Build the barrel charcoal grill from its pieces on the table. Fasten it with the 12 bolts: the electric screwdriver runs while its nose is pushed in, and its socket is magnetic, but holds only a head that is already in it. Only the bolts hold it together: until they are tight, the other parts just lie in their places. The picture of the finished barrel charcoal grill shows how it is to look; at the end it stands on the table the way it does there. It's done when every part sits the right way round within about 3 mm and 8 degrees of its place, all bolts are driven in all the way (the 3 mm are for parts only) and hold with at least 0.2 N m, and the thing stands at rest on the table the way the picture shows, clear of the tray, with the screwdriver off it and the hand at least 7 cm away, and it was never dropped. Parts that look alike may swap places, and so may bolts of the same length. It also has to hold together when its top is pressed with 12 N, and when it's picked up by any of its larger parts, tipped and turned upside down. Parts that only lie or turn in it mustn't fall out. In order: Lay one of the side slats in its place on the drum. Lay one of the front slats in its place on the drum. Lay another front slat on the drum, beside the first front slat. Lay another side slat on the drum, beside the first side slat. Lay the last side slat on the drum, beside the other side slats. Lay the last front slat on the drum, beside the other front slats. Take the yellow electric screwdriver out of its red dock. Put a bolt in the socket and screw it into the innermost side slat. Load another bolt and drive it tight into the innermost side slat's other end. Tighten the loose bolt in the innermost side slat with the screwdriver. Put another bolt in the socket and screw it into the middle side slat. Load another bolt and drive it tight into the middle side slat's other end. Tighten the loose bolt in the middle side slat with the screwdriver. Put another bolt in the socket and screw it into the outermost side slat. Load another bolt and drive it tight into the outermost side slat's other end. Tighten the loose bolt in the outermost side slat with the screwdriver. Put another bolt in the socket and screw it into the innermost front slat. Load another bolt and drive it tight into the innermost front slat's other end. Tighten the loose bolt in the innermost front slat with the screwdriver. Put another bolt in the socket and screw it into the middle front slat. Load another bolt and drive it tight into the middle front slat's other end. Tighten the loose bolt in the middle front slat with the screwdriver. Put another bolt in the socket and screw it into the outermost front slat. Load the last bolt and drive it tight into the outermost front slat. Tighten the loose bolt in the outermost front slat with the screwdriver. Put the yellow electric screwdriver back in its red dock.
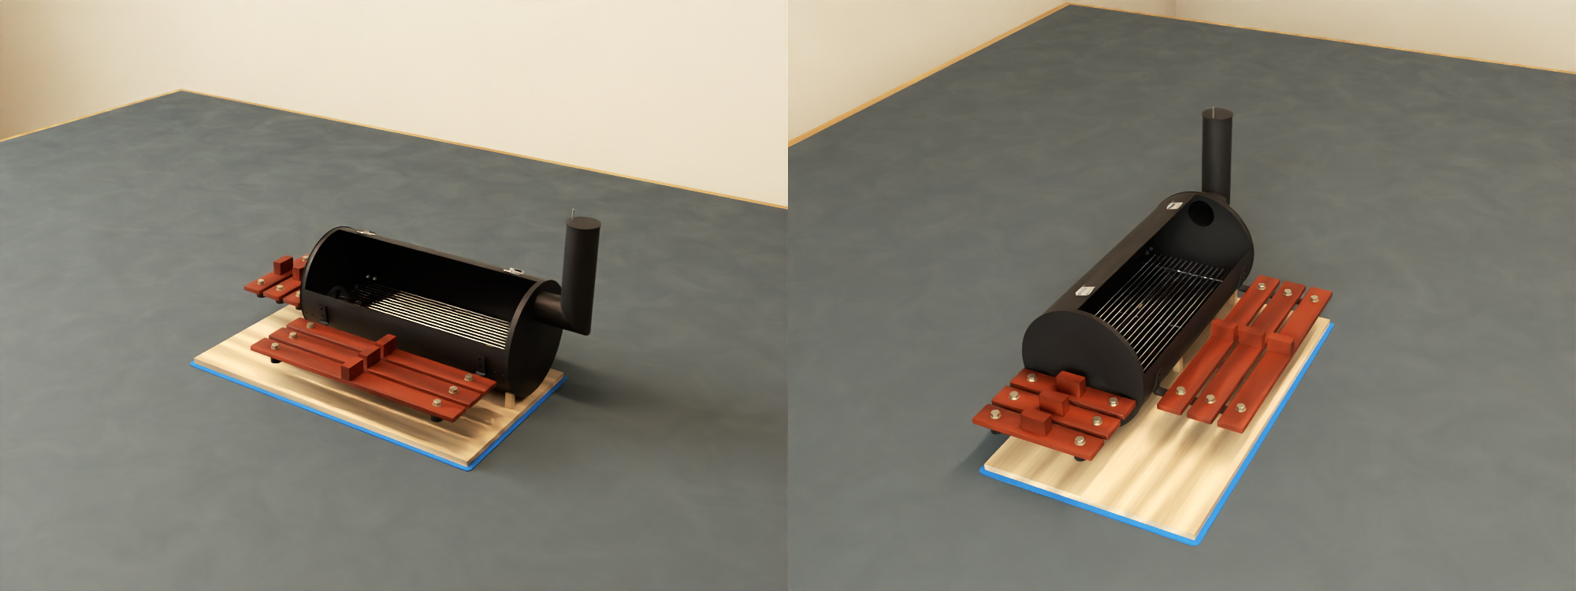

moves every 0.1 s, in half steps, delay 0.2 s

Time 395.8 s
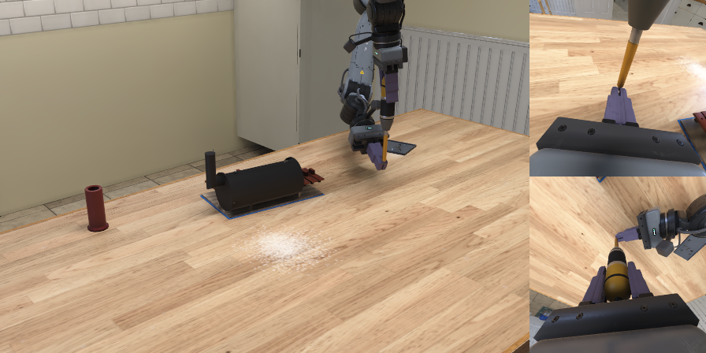C523 R578604621513599500492501600036e504510600 L577650621524544413404500473002e579553714

hold
hold
hold
hold
hold
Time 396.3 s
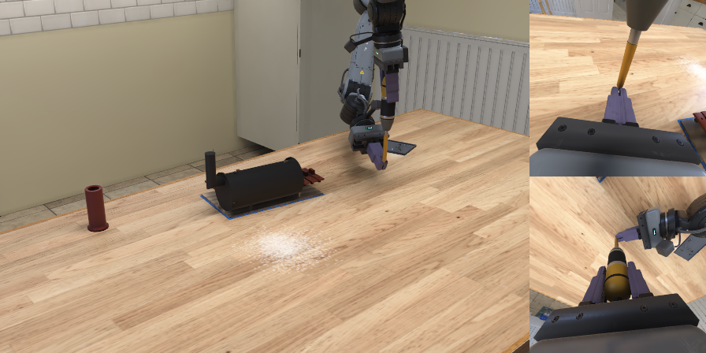C523 R578603621513599500492501600036e504510601 L577650621524544413404500473002e579553714

hold
hold
hold
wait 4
R500498500
